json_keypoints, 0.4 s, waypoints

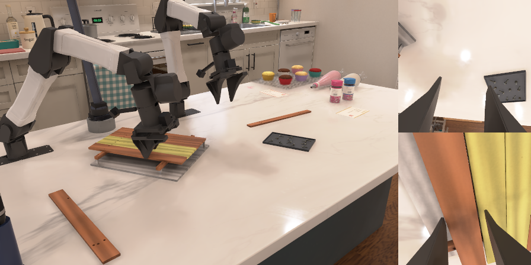R 391 -15 812, 3 22 -98, -51 84 17, 44. L 346 305 888, 41 -6 -91, 14 99 0, 51. Camera 1176 -420 1209, -75 55 -37, 60 80 -3
{"right": {"points": [386.7, -41.1, 928.8, 407.2, -42.1, 806.2, 374.5, 12.3, 817.3]}, "left": {"points": [297.3, 312.2, 997.3, 351.0, 340.6, 887.8, 341.0, 270.0, 887.8]}}

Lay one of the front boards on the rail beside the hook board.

{"right": {"points": [385.0, -38.8, 929.4, 405.6, -40.2, 806.8, 372.8, 14.3, 817.7]}, "left": {"points": [297.2, 312.1, 997.1, 350.8, 340.5, 887.6, 340.8, 269.9, 887.5]}}
